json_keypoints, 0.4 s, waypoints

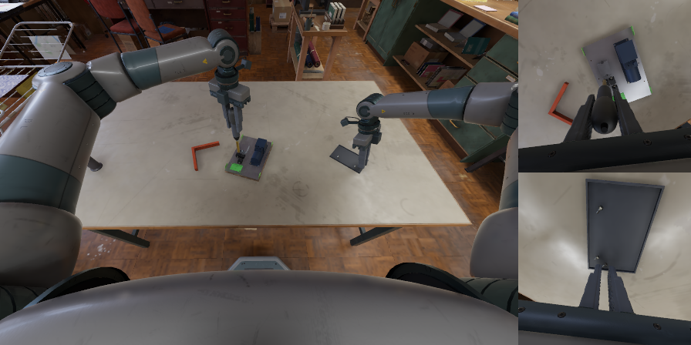R 570 -460 28, -27 -26 -93, 70 -71 0, 13. L 640 88 184, 0 0 -100, -54 -84 0, 34. Base. Head -1 56. Camera 127 -2 641, 55 0 -84, -1 -100 0
{"right": {"points": [602.1, -428.3, 139.4, 558.0, -448.2, 28.4, 581.1, -471.6, 28.2]}, "left": {"points": [640.8, 87.3, 303.7, 625.8, 64.8, 183.7, 655.0, 110.6, 183.7]}, "base": [0.0, 0.0, 0.000], "head": [-0.009, 0.986]}

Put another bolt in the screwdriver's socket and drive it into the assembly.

{"right": {"points": [601.2, -428.9, 128.1, 557.1, -448.8, 17.0, 580.3, -472.2, 16.9]}, "left": {"points": [641.2, 85.4, 302.9, 628.9, 67.0, 182.9, 652.8, 104.4, 182.9]}, "base": [0.1, 0.1, 0.000], "head": [-0.011, 0.986]}
